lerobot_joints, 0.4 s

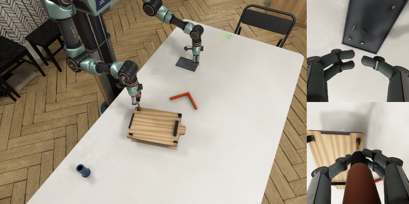R joints -2 10 111 15 -107 -110, 399 -265 208, 1 6 -100, -42 91 5, 18, tips 0 -18 145, 12 16 146, -12 18 146. L joints 15 6 61 9 -67 -76, 517 282 51, 15 -4 -99, -30 95 -8, 11, tips 0 15 130, 12 -14 131, -12 -13 131. Torso joints 900. Base. Camera 828 -720 1088, -32 45 -83, 86 52 -5
{"right_j1.pos": -2.4, "right_j2.pos": 10.3, "right_j3.pos": 110.9, "right_j4.pos": 14.6, "right_j5.pos": -107.2, "right_j6.pos": -109.8, "right_grip.pos": 15, "right_thumb_x.pos": 0.0, "right_thumb_y.pos": -18.5, "right_thumb_z.pos": 144.9, "right_index_x.pos": 11.5, "right_index_y.pos": 16.2, "right_index_z.pos": 145.7, "right_middle_x.pos": -11.5, "right_middle_y.pos": 17.8, "right_middle_z.pos": 145.9, "left_j1.pos": 15.0, "left_j2.pos": 6.1, "left_j3.pos": 60.8, "left_j4.pos": 9.0, "left_j5.pos": -67.4, "left_j6.pos": -76.0, "left_grip.pos": 9, "left_thumb_x.pos": 0.0, "left_thumb_y.pos": 14.8, "left_thumb_z.pos": 129.7, "left_index_x.pos": 11.5, "left_index_y.pos": -13.6, "left_index_z.pos": 130.5, "left_middle_x.pos": -11.5, "left_middle_y.pos": -13.1, "left_middle_z.pos": 131.0, "t1.pos": 899.6, "forward.pos": 0.0, "left.pos": 0.0, "turn_left.pos": 0.0}

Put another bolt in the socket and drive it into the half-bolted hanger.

{"right_j1.pos": -2.2, "right_j2.pos": 10.5, "right_j3.pos": 111.5, "right_j4.pos": 14.9, "right_j5.pos": -108.0, "right_j6.pos": -109.6, "right_grip.pos": 3, "right_thumb_x.pos": 0.0, "right_thumb_y.pos": 12.6, "right_thumb_z.pos": 128.7, "right_index_x.pos": 11.5, "right_index_y.pos": -6.6, "right_index_z.pos": 135.6, "right_middle_x.pos": -11.5, "right_middle_y.pos": -10.0, "right_middle_z.pos": 132.0, "left_j1.pos": 15.0, "left_j2.pos": 6.1, "left_j3.pos": 60.9, "left_j4.pos": 9.0, "left_j5.pos": -67.4, "left_j6.pos": -76.0, "left_grip.pos": 9, "left_thumb_x.pos": 0.0, "left_thumb_y.pos": 15.0, "left_thumb_z.pos": 129.7, "left_index_x.pos": 11.5, "left_index_y.pos": -14.5, "left_index_z.pos": 131.1, "left_middle_x.pos": -11.5, "left_middle_y.pos": -13.2, "left_middle_z.pos": 131.0, "t1.pos": 899.6, "forward.pos": 0.0, "left.pos": 0.0, "turn_left.pos": 0.0}
